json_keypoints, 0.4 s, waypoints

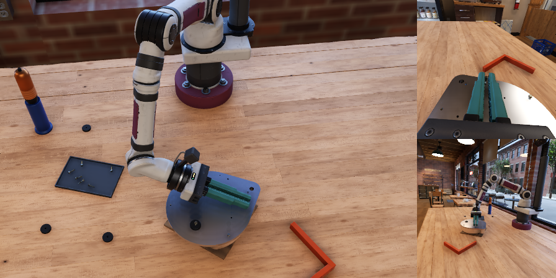R 452 37 84, 31 89 -32, 94 -34 -1, 6. Camera 985 -111 954, -64 8 -77, 12 99 0
{"arm": {"points": [414.2, -70.4, 122.5, 439.6, 41.2, 83.9, 464.5, 32.3, 83.6]}}

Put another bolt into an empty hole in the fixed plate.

{"arm": {"points": [412.8, -70.9, 118.6, 438.3, 41.4, 82.2, 463.7, 32.3, 82.0]}}
